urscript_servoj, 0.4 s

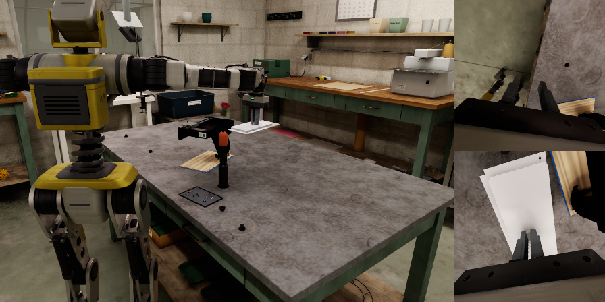R joints 74 71 -74 61 85 -88 32, 442 -568 983, 0 1 -100, 68 73 0, 7. L joints 89 20 -84 64 87 -95 76, 557 126 1037, -1 1 -100, 55 -84 -1, 38. Torso joints 475. Base. Camera -1004 -429 1336, 95 -1 -32, -1 -100 0
servoj([1.2894, 1.2353, -1.2887, 1.0615, 1.4826, -1.5431, 0.5657]) # right
rq_move(239) # right
servoj([1.5495, 0.3534, -1.4677, 1.1106, 1.5145, -1.6600, 1.3327]) # left
rq_move(166) # left
set_torso([0.475])
set_base([0.000, 0.000, 0.0000])

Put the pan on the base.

servoj([1.3561, 1.0839, -1.2626, 1.0861, 1.4266, -1.6237, 0.6438]) # right
rq_move(255) # right
set_base([0.000, 0.000, -0.0002])
